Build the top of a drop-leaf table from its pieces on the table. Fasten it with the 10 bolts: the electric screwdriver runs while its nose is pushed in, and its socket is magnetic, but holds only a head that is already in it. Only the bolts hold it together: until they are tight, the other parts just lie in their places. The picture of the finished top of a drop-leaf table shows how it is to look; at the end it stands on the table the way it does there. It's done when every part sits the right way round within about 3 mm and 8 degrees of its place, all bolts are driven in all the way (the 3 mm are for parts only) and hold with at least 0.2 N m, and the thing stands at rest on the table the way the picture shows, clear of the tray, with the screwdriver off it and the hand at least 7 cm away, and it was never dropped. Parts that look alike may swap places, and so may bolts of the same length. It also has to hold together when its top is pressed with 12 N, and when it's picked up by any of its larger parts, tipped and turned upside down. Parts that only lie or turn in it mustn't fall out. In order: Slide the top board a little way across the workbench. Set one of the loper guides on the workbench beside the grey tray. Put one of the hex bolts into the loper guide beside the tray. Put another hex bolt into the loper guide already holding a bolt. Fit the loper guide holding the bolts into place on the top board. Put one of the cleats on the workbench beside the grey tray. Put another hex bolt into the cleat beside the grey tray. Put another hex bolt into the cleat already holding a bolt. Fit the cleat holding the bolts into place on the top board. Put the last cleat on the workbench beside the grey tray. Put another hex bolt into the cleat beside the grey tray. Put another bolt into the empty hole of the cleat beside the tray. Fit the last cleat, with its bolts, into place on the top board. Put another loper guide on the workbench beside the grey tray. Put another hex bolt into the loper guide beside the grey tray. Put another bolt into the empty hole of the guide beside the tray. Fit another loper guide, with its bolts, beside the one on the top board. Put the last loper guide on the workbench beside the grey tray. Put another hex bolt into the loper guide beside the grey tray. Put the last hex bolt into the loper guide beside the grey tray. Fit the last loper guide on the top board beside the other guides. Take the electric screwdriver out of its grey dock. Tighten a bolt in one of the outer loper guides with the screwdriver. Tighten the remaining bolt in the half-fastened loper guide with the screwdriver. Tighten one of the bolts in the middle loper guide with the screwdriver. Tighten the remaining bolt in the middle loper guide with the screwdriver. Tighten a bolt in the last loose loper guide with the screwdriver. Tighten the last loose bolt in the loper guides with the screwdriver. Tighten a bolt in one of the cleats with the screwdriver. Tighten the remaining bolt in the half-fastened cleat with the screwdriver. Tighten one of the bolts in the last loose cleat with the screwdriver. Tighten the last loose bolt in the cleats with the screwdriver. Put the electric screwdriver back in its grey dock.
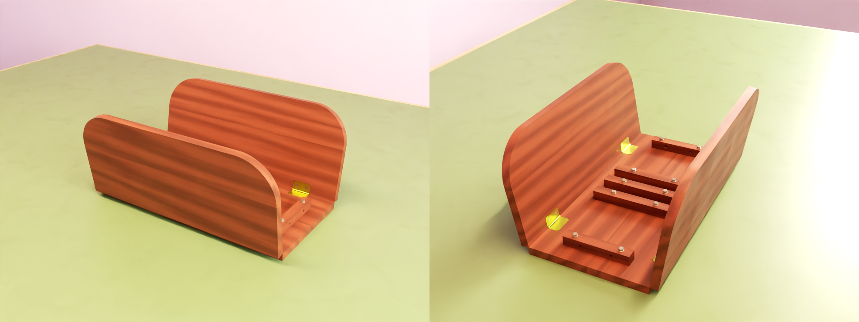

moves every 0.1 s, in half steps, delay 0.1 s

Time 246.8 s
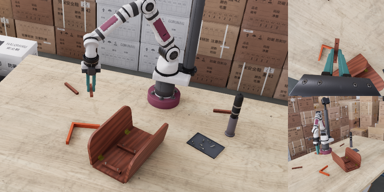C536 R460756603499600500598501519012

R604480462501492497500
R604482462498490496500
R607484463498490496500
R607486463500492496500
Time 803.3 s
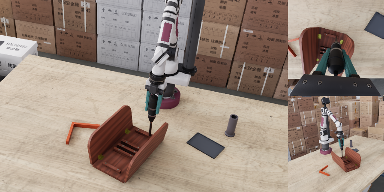C536 R526756571495599489592501462037

R500472500
R500488500
R500494500
hold
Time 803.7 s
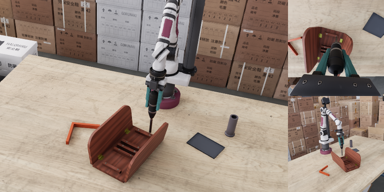C536 R526752571495599489592500462037

hold
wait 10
R500492500
R501488502
R508482514
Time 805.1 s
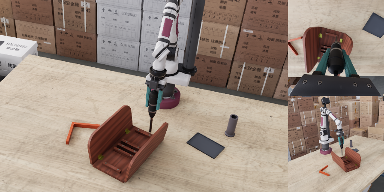C536 R526751571495599489592500462037

R520478528
R546472534
R572466532
R592462523502498499500
